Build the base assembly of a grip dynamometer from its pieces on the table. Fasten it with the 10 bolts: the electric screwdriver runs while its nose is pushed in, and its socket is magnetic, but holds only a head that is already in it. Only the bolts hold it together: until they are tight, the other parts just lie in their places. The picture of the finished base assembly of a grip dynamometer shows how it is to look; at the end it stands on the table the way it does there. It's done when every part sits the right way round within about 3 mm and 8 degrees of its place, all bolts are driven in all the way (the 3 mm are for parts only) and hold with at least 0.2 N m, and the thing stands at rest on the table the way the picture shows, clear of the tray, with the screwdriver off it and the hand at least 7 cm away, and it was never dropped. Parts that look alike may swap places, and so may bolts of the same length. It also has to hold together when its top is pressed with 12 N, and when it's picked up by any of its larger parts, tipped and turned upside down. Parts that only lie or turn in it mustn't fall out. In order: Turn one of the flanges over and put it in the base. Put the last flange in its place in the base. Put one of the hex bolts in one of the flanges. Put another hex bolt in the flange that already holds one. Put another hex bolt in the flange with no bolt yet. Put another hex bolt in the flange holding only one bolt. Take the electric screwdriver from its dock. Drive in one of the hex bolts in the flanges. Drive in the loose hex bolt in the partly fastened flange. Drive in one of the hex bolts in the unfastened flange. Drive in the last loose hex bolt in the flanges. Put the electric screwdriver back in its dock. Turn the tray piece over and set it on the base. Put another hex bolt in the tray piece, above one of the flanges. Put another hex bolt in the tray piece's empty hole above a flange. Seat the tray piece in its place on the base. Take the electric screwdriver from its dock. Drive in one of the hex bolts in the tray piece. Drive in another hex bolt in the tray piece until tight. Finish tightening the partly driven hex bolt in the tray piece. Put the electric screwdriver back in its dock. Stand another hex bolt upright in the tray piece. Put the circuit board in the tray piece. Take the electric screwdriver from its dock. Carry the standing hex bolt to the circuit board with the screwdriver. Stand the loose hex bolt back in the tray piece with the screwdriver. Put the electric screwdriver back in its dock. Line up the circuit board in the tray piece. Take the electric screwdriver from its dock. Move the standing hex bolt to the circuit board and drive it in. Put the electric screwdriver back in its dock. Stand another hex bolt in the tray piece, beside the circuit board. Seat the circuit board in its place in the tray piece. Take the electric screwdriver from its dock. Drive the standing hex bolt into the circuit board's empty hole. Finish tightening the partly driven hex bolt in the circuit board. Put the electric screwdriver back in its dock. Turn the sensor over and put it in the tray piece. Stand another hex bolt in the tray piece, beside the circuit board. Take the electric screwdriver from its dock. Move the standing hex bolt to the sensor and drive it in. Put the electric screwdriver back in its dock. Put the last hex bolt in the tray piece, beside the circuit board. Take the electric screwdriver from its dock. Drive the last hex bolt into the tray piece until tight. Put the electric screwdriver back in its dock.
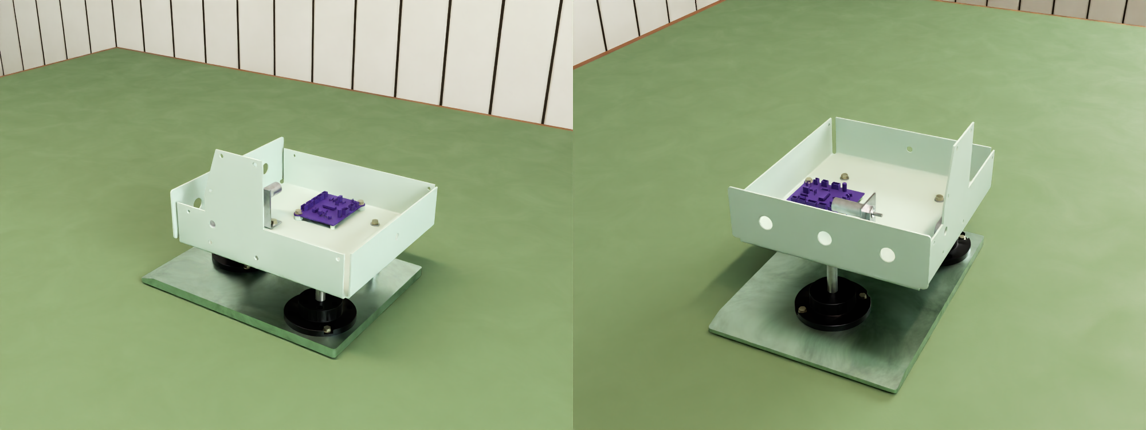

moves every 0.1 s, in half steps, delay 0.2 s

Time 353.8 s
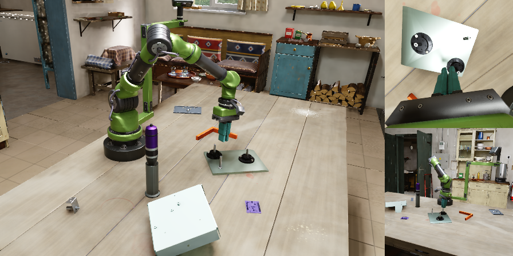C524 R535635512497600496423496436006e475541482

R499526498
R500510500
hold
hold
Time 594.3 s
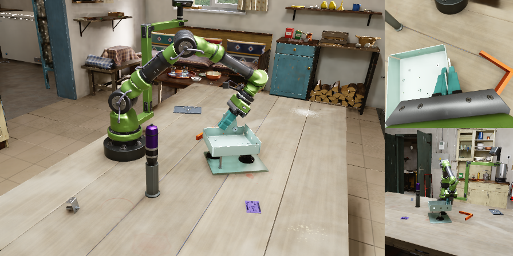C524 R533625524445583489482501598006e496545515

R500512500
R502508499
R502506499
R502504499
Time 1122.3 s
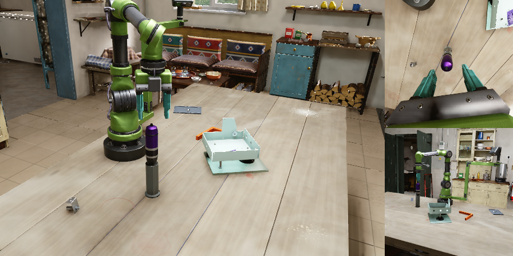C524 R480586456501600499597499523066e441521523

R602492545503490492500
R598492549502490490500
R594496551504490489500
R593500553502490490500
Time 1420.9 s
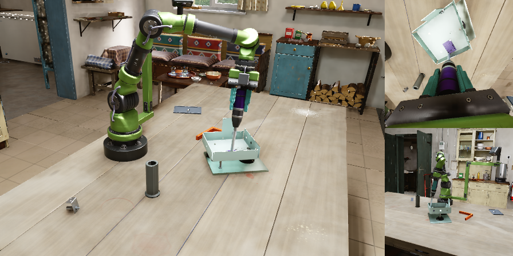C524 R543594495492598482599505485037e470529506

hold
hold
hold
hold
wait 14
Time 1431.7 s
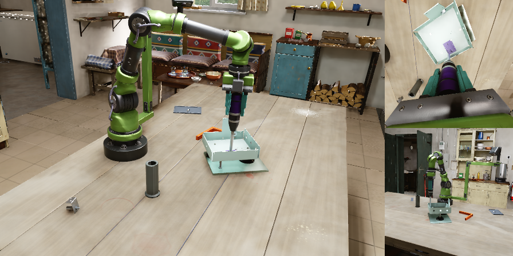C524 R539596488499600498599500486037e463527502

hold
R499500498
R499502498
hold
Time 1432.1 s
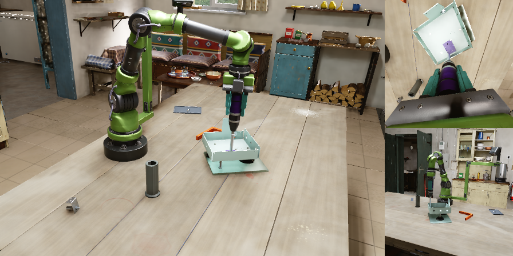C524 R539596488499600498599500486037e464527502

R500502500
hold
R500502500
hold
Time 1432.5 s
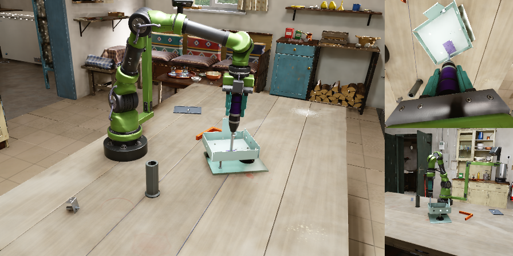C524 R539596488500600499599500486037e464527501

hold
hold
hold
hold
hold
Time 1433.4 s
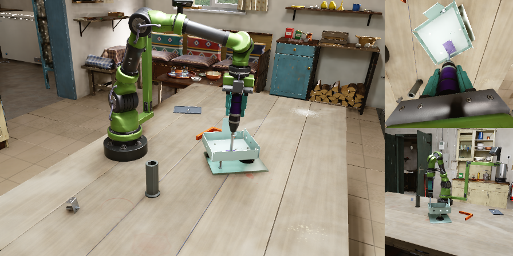C524 R539596488500600499599500486037e464527501

hold
hold
hold
hold
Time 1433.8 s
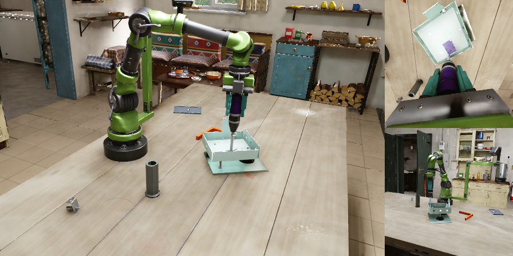C524 R539596488500600499599500486037e464527501

hold
hold
hold
hold
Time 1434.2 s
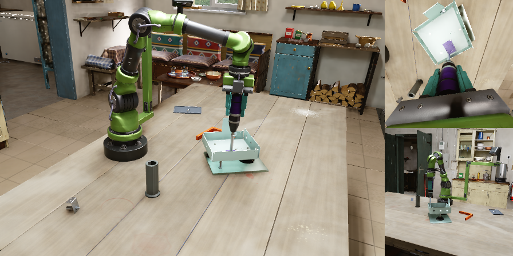C524 R539596488500600499599500486037e464527501

hold
hold
hold
hold
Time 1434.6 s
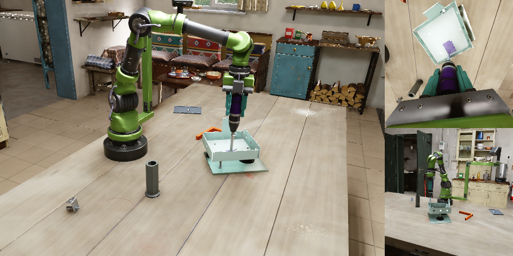C524 R539596488500600499599500486037e464527501

hold
hold
hold
hold
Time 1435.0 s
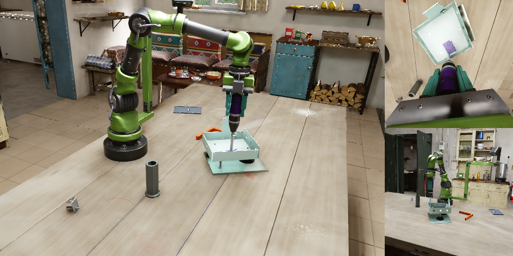C524 R539596488500600499599500486037e464527501

hold
hold
hold
hold
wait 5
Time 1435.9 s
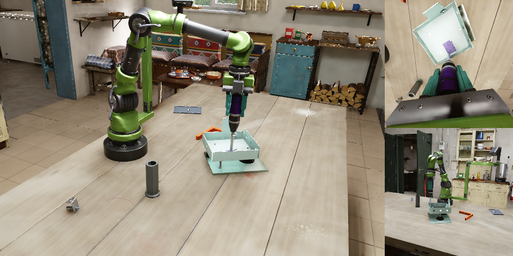C524 R539596488500600499599500486037e464527501

hold
hold
hold
hold
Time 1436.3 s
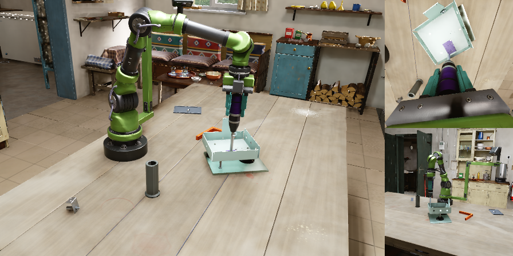C524 R539596488500600499599500486037e464527501

hold
hold
hold
hold
hold
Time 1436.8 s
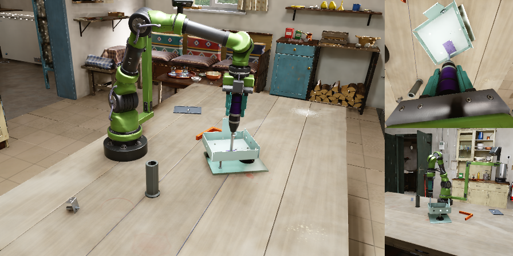C524 R539596488500600499599500486037e464527501

hold
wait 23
R500502500
R500506500
R500508500
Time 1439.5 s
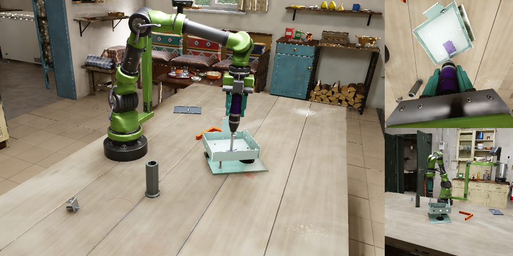C524 R539596488500600498599500486037e464527501

hold
R500506500
hold
hold
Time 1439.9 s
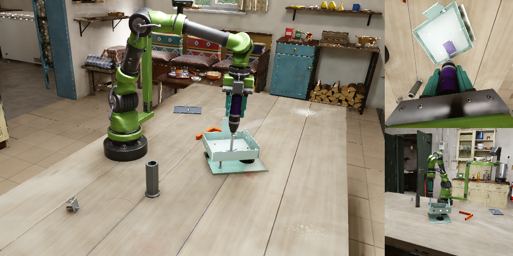C524 R539597488499600499599500486037e464527501

hold
hold
hold
hold
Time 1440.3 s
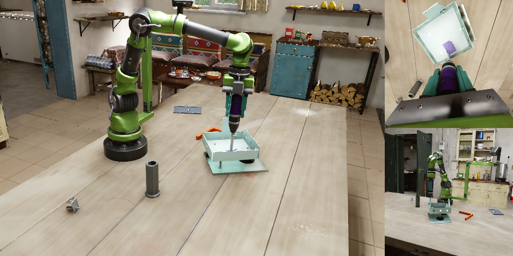C524 R539597488499600499599500486037e464527501

hold
hold
hold
hold
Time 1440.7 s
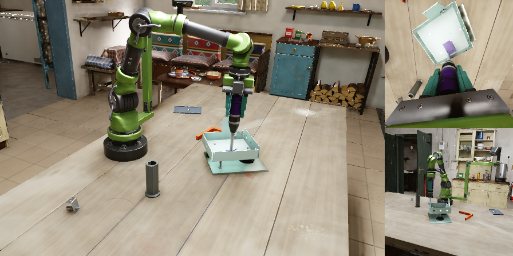C524 R539597488499600499599500486037e464527501

hold
hold
hold
hold
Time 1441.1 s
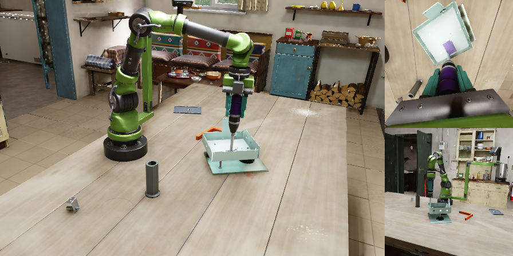C524 R539597488499600499599500486037e464527501

hold
hold
hold
R500502500
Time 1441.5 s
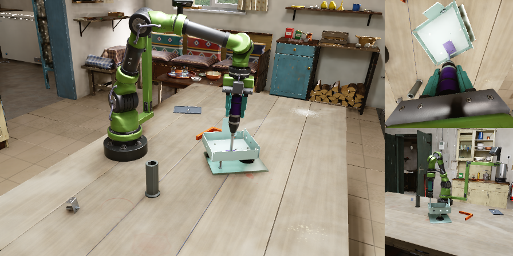C524 R539597488499600499599500486037e464527501

R500498500
R500494500
hold
hold
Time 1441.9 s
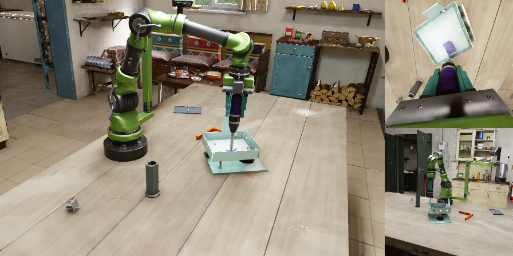C524 R539597488499600499599500486037e464527501

hold
hold
hold
hold
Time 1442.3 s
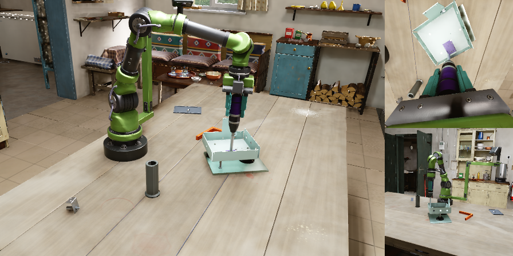C524 R539597488499600499599500486037e464527501

hold
hold
R500500500
R500506500
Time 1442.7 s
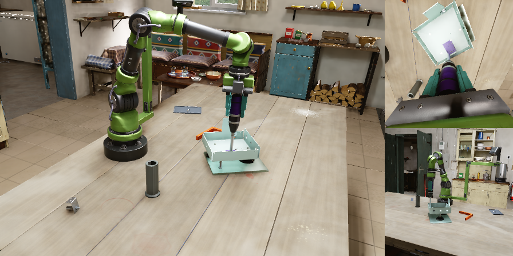C524 R539597488499600499599500486037e464527501

R500514500
R500518500
hold
hold
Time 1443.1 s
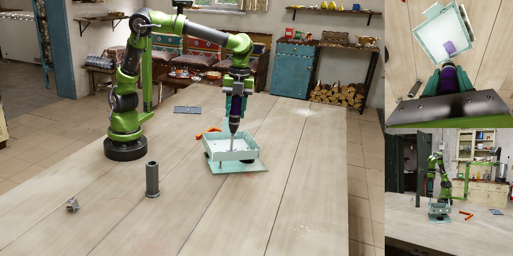C524 R539598488499600498599500486037e464527501

hold
hold
hold
hold
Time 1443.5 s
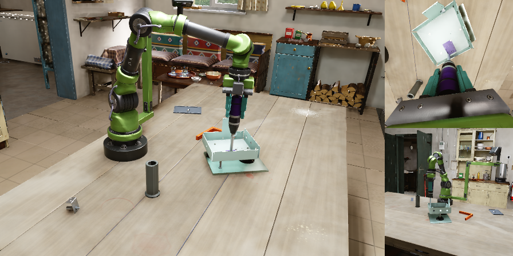C524 R539598488499600498599500486037e464527501

hold
hold
hold
hold
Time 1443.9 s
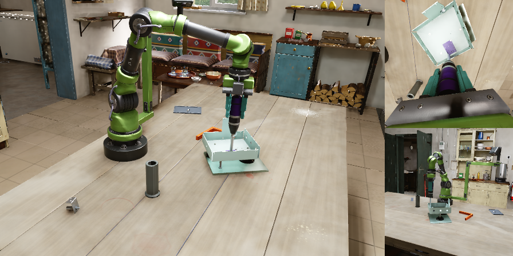C524 R539598488499600498599500486037e464527501

hold
hold
R497510499
hold
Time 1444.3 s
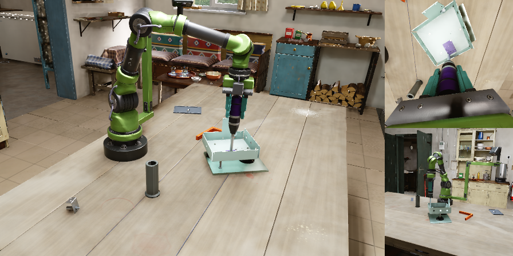C524 R539598488499600498599500486037e464527501

hold
hold
hold
R500510500
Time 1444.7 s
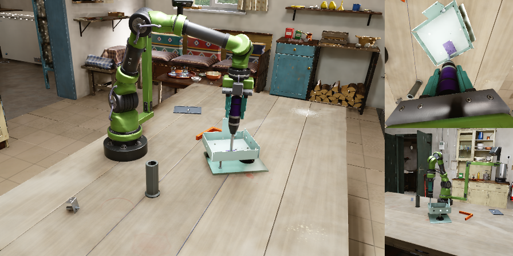C524 R539598488500600498599500486037e464527501

hold
hold
hold
hold
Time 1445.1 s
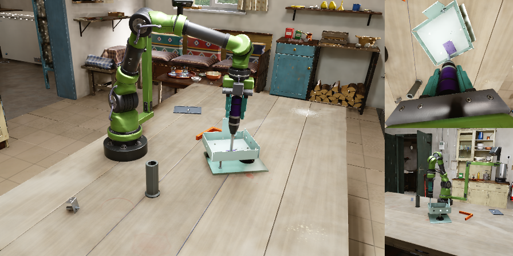C524 R539598488499600498599500486037e464527501

hold
Re511492545
hold
hold
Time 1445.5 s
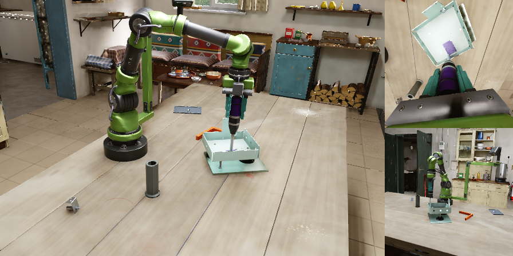C524 R539598488499600498599501486037e465527504

hold
hold
hold
hold
hold
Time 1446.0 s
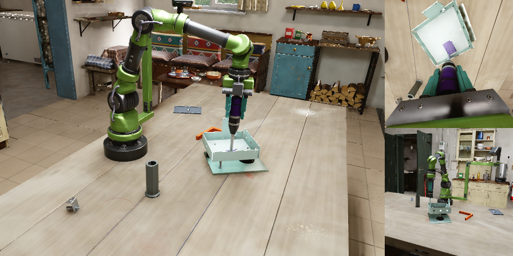C524 R539598488499600498599500486037e465526507

hold
hold
hold
hold
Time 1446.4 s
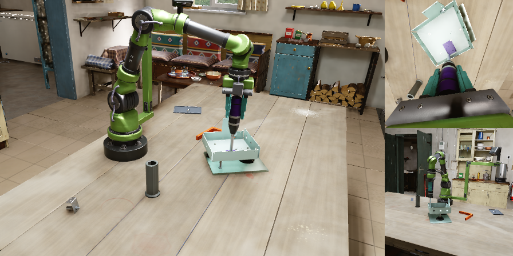C524 R539598488499600498599500486037e465526507

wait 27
R498496501
R497480503
R497470519502500495500
R497460543503500488500
R498470555503500481500
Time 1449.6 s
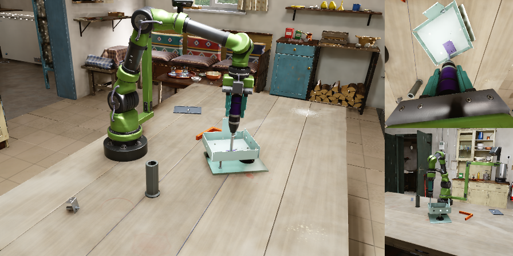C524 R539595490501600499599499486037e464526508

R496488556504500479500
R499506542504500483500
R502518521
R504518505
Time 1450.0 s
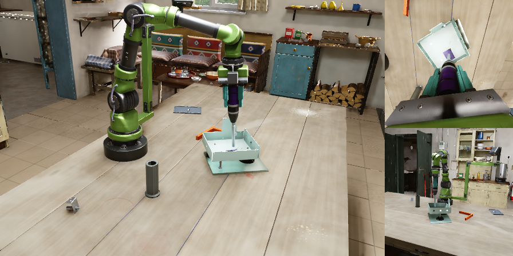C524 R538592500514599501598487485037e455522515

hold
hold
hold
hold
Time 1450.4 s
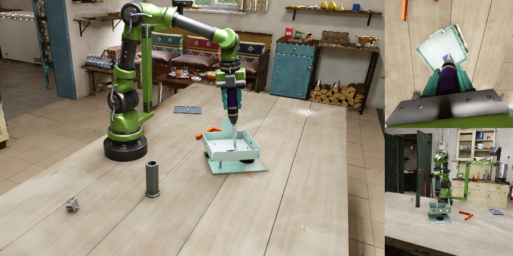C524 R539595501515599501598485485037e456522515

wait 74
R500502500
R502508499
R503508501
R503504501
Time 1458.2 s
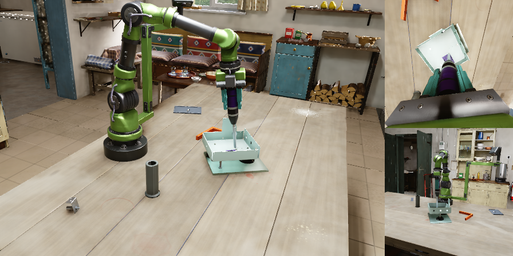C524 R539596501515599501598485485037e456523515

R503502501
hold
R503498501
R504498500
